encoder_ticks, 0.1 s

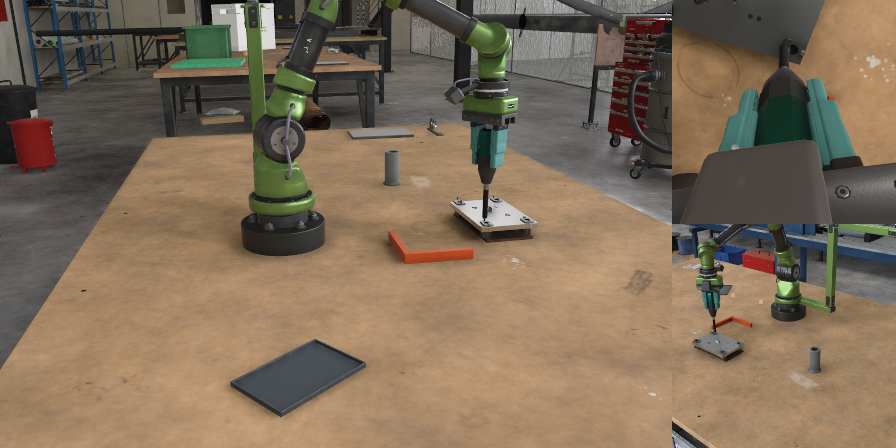R joints -11 18 -24 101 -11 72 -67, 400 -64 923, 1 1 -100, 50 -87 0, 34. Camera -70 -1216 1199, 14 94 -32, 99 -15 -2
1927,2256,1774,3203,1919,2870,1290,34

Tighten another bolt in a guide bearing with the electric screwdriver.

1928,2261,1776,3211,1926,2857,1292,0
